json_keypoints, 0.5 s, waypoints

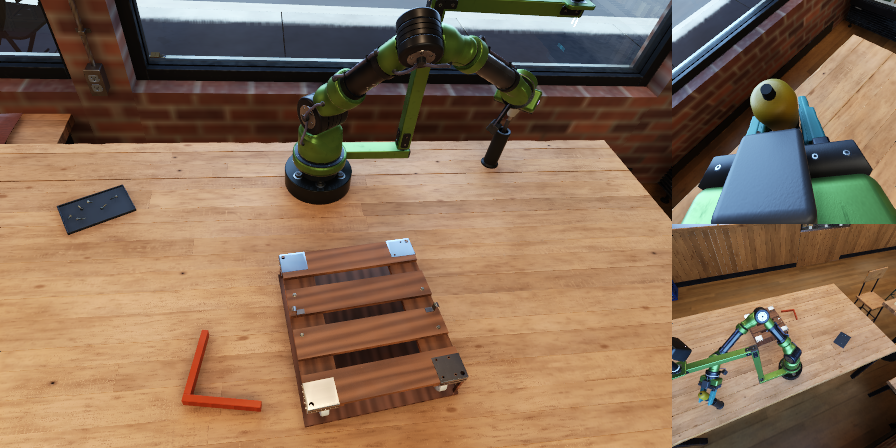R -73 507 194, -65 50 -58, 61 79 0, 40. Camera 837 -120 778, -66 14 -74, 12 99 8
{"arm": {"points": [4.9, 447.3, 263.5, -91.2, 483.3, 194.4, -54.3, 530.9, 194.3]}}

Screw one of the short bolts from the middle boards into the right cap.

{"arm": {"points": [23.8, 436.5, 328.3, -63.8, 486.1, 259.4, -34.3, 518.8, 259.4]}}
